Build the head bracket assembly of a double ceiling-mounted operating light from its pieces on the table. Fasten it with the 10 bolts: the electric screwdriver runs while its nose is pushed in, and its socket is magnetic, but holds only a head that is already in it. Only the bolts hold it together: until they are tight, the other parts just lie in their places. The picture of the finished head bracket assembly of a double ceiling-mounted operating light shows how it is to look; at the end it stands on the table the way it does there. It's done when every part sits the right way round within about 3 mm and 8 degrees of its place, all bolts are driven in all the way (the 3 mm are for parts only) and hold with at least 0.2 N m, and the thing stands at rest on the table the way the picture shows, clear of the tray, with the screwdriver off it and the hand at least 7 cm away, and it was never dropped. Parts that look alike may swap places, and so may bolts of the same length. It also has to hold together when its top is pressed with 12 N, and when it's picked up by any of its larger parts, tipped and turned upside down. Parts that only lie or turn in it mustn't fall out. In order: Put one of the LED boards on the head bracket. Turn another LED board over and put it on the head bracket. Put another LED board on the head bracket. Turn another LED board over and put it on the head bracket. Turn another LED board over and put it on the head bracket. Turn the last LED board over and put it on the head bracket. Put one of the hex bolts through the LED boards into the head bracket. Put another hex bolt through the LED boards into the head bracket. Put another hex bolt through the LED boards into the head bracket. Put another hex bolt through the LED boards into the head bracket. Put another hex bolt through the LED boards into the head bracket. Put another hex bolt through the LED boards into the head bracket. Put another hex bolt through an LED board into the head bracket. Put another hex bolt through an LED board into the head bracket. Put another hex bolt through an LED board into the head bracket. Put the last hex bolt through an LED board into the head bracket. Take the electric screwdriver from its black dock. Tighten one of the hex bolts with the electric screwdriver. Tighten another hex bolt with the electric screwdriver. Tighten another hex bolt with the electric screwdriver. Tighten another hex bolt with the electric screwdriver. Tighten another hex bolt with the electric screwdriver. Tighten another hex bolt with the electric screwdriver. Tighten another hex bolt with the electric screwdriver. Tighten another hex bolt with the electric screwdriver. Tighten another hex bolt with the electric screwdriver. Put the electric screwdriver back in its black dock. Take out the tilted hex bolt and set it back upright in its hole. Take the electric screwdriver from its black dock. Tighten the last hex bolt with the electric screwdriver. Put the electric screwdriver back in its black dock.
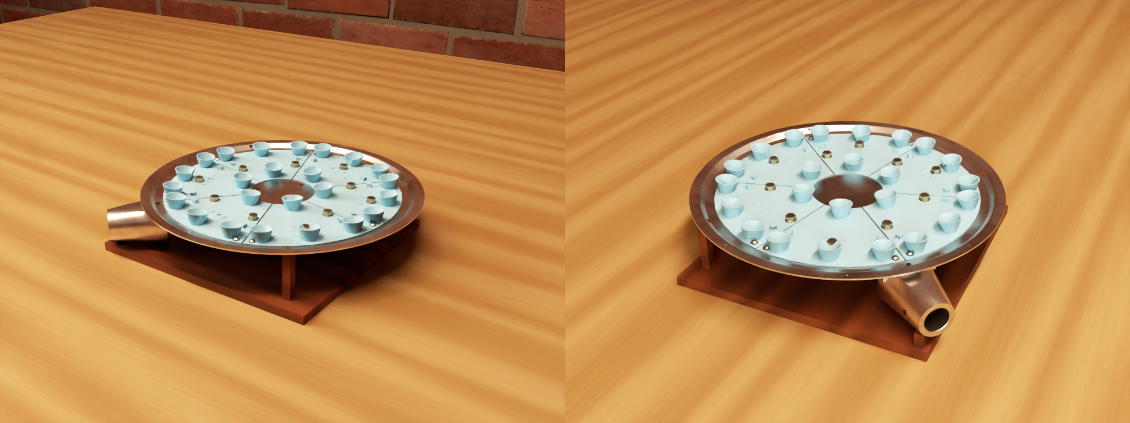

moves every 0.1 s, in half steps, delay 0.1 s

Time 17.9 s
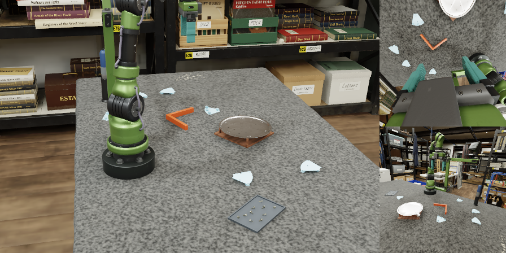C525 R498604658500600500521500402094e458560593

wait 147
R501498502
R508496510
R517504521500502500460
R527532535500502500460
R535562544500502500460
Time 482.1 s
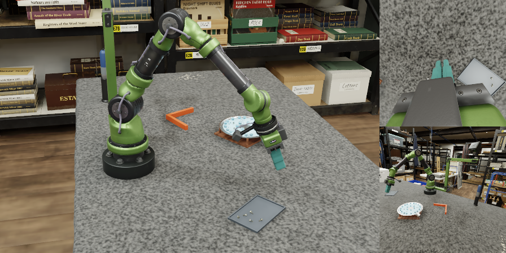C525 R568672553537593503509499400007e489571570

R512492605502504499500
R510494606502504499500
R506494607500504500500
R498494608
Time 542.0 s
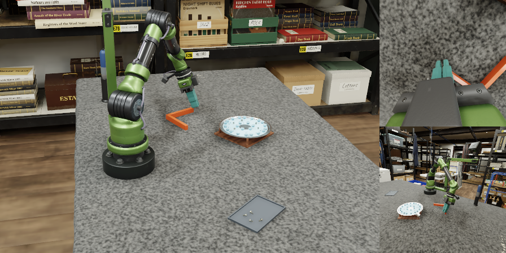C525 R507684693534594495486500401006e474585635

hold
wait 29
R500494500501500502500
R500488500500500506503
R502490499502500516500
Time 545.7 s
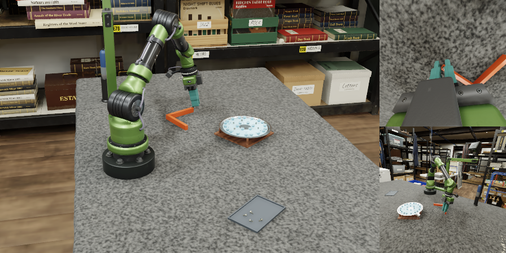C525 R508683693517598497486499401013e481585631

R503502501506500536500
R502504499506500536500
R502504499505500535500
R500504500505500535500
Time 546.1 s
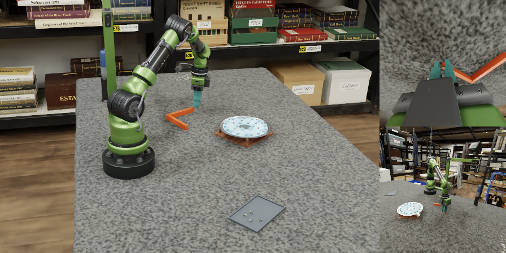C525 R508683693490599501486500401013e492589627

R500504500506500536500
R500504500506500536500
R500504500506498536500
R499504498503498535500
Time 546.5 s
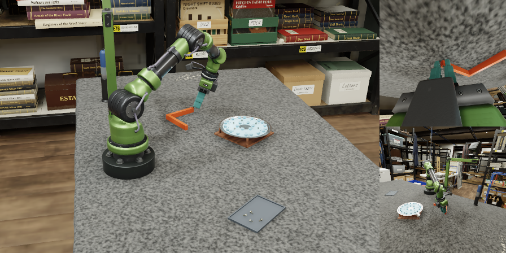C525 R508684693464593505486500401013e501597625

R500504500503500535500
R500504500506500536500
R498504501506500536500
R498506501505500535500
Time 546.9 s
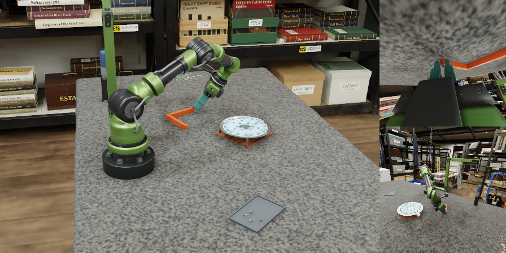C525 R508685693440580508487500401013e509608625

R497506499504500533500
R497506499503500525500
R496508500501500513500
R494510500500500504500
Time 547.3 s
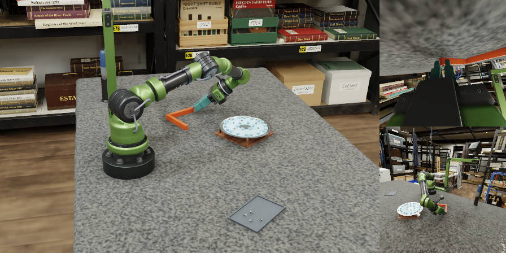C525 R507686693423563510487500401013e513620626

R492510501501500502500
hold
R498502501
hold
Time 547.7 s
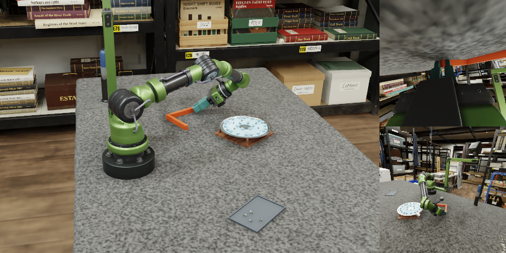C525 R506688693422561510487500401013e513622626

hold
Re482486520
hold
hold
hold
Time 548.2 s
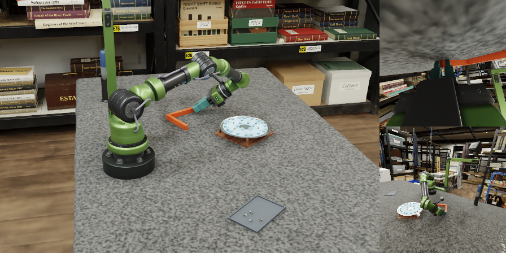C525 R506688693422561511487500401013e511620629

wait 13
R500502500
hold
R500502500
hold
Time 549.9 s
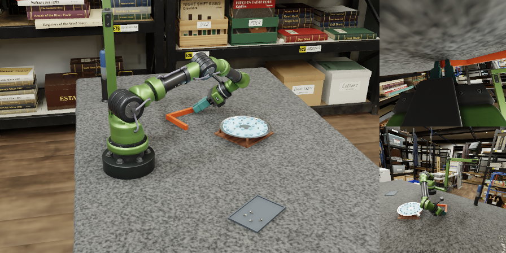C525 R506688693422561511487500401013e511620629

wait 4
R500500500500500500496
hold
hold
R500500500500500500497
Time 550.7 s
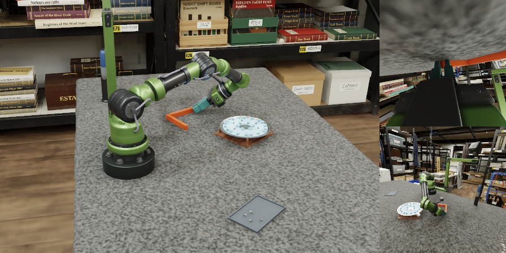C525 R506688693422561511487500401009e511620629

hold
hold
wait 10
R500496500
R499486498
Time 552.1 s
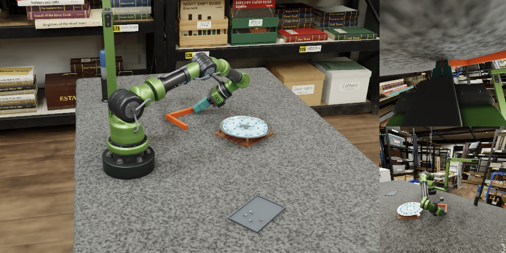C525 R506688693422561511487500401006e511620629

R502472495499502498500
R512456487499508492500
R523448471496516484500
R539448452494526474500
